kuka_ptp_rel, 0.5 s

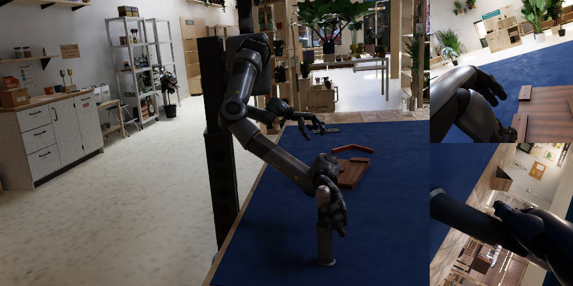R joints -26 47 5 71 -33 -70 41, 165 -807 126, -74 -63 -24, 64 -76 3, 0, tips 67 95 79, 27 81 105, 6 84 111, -16 79 105. L joints -33 29 -57 125 -60 -41 87, 310 3 128, 31 -36 -88, -95 -7 -31, 46, tips 17 -15 124, 26 -78 125, 6 -78 125, -13 -40 67. Torso joints 728. Base. Camera 38 -1691 576, -10 96 -25, 99 7 -11

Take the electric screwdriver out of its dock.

R: PTP_REL {A1 -0.70, A2 0.18, A3 0.39, A4 -0.32, A5 0.07, A6 0.83, A7 0.42}
